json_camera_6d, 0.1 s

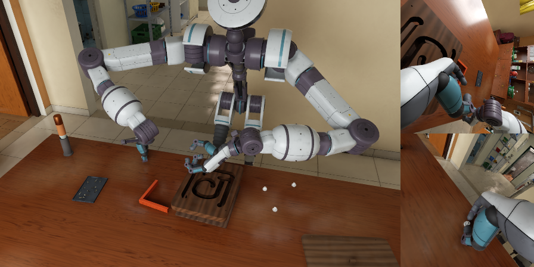R -273 115 1570, 1 83 56, -24 -54 81, 8, tips 24 38 133, 26 78 135, 9 55 93. L -49 78 1277, -88 -25 40, 32 -94 12, 16, tips 24 -33 133, 26 -83 136, 8 -55 93. Base. Camera 971, -2 -83 -56
{"right": {"position": [-0.273, 0.115, 1.570], "rotation": [-0.970, 0.147, -0.192, -0.241, -0.541, 0.806], "gripper": 0.008, "thumb": [0.024, 0.038, 0.133], "index": [0.026, 0.078, 0.135], "middle": [0.009, 0.055, 0.093]}, "left": {"position": [-0.049, 0.078, 1.277], "rotation": [-0.343, -0.229, -0.911, 0.319, -0.940, 0.117], "gripper": 0.016, "thumb": [0.024, -0.033, 0.133], "index": [0.026, -0.083, 0.136], "middle": [0.008, -0.055, 0.093]}, "base": [0.000, 0.000, 0.000]}

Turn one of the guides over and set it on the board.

{"right": {"position": [-0.273, 0.116, 1.571], "rotation": [-0.970, 0.148, -0.191, -0.241, -0.540, 0.806], "gripper": 0.006, "thumb": [0.025, 0.039, 0.132], "index": [0.027, 0.074, 0.134], "middle": [0.009, 0.055, 0.089]}, "left": {"position": [-0.049, 0.078, 1.277], "rotation": [-0.343, -0.229, -0.911, 0.319, -0.940, 0.117], "gripper": 0.016, "thumb": [0.024, -0.033, 0.134], "index": [0.025, -0.083, 0.136], "middle": [0.008, -0.054, 0.093]}, "base": [0.000, 0.000, 0.000]}
